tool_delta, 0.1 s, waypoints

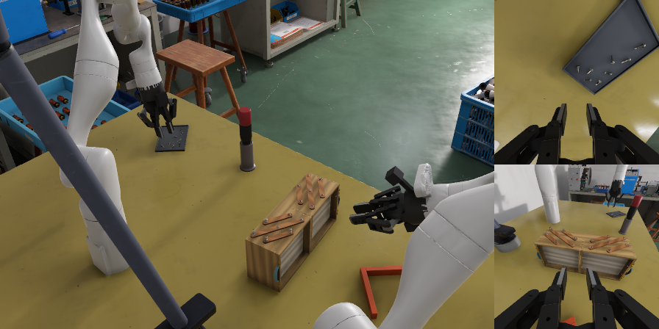R 221 764 838, -83 44 34, 38 0 92, 30. L -292 853 1352, 19 96 -20, 74 0 68, 30. Camera 945, -2 60 80, 100 4 0

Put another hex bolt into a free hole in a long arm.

R500500500500500499500 L536503524501500502500
